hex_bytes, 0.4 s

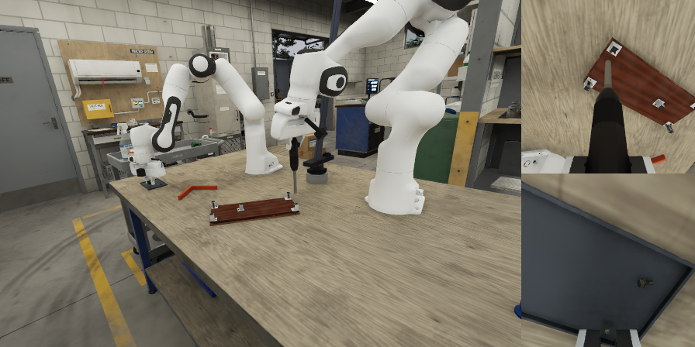R -583 378 1173, 0 100 0, 91 0 -42, 11. L 100 163 811, -16 97 16, -74 -1 -67, 28. Camera 1168, -2 30 95, 100 7 0

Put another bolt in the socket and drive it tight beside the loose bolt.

7FE7F580A800800800DD77FC800801800800800FFD
